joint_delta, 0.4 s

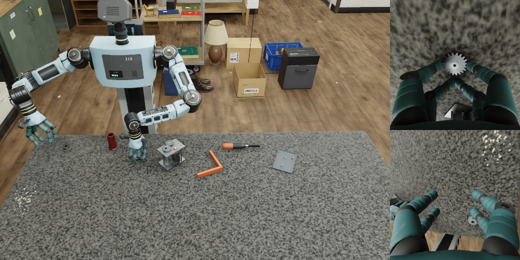R joints 45 64 -30 104 84 -91 128, 503 -310 206, 23 28 -93, -12 -94 -32, 59, tips 19 -38 131, 19 38 131, -19 38 131, -19 -38 131. L joints 57 29 -79 101 59 -92 48, 424 81 15, 2 5 -100, -93 37 0, 36, tips 19 25 130, 19 -27 130, -19 -5 130, -19 4 130. Torso joints 659. Base. Camera 1596 346 1146, -77 1 -63, 2 100 0

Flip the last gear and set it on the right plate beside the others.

Rt500500500i500500500m500501500r500500500 L525508525529531458507485t500477493i500538481m500531476r500467475 B500500500
